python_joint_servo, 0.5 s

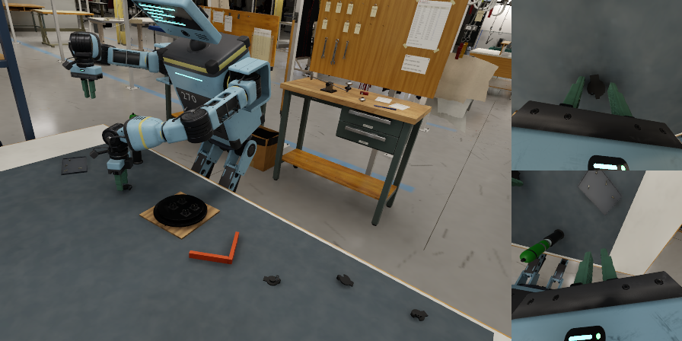R joints 115 58 -71 113 98 -107 27, 448 -292 1047, 0 1 -100, 49 -87 -1, 16. L joints 101 12 -97 74 79 -77 13, 532 33 783, -1 0 -100, -79 -62 1, 44. Torso joints 421. Base. Camera 1107 1060 1466, -73 -50 -47, -61 79 10
right.servo_j([1.999, 1.014, -1.243, 1.971, 1.702, -1.860, 0.465])
right.gripper.move(0.016)
left.servo_j([1.755, 0.202, -1.692, 1.291, 1.383, -1.343, 0.222])
left.gripper.move(0.044)
torso.move(0.421)
base.move(0.000, 0.000, 0.000)

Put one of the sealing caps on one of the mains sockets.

left.servo_j([1.739, 0.200, -1.697, 1.281, 1.370, -1.329, 0.218])
